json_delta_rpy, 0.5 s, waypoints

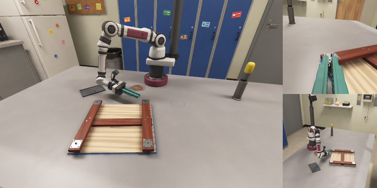R 299 -44 56, 17 97 -20, 98 -17 0, 6. Camera 867 158 434, -81 -26 -52, -29 96 -2

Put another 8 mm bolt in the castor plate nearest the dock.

{"arm": {"position": {"x": 5.1, "y": 26.0, "z": -2.5}, "rotation": {"roll": 0.1, "pitch": 0.0, "yaw": 0.0}, "grip": 0.00}}
